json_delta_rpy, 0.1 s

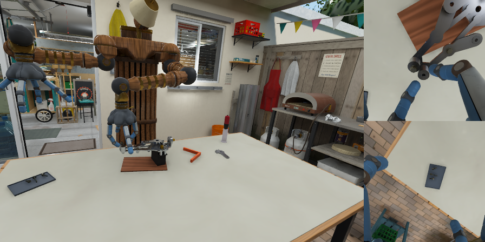R 565 -552 344, 0 0 -100, 100 1 0, 177, tips 0 -99 179, 146 0 157, 0 98 179, -146 0 157. L 667 -169 165, 0 2 -100, -15 99 2, 31, tips 0 25 179, 146 0 158, 0 -25 179, -146 0 158. Base. Camera 1549 -221 540, -89 36 -27, 36 93 7

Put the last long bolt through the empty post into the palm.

{"right": {"position": {"x": 3.7, "y": -1.2, "z": -8.4}, "rotation": {"roll": 0.0, "pitch": 0.0, "yaw": 2.1}, "grip": 0.83, "thumb": {"thumb_x": 0.0, "thumb_y": 2.1, "thumb_z": 0.0}, "middle": {"middle_x": 0.0, "middle_y": -4.0, "middle_z": 0.0}}, "left": {"position": {"x": 0.2, "y": -0.1, "z": 3.1}}}
